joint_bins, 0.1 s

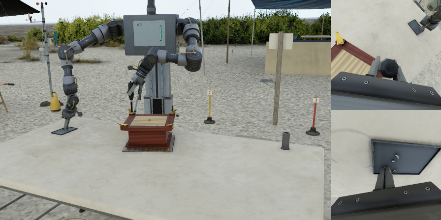R joints 56 51 -127 78 -35 -26 -148, 337 -559 18, 0 -34 -94, 100 -1 0, 2. L joints 59 13 -79 110 -63 -40 99, 438 -68 284, 25 -52 -81, -91 -42 0, 31. Torso joints 936. Base. Camera 2355 507 698, -95 -18 -26, -18 98 -2

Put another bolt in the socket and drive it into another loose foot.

128 128 128 129 128 128 128 0 128 128 128 128 128 128 128 1 128 128 128 128
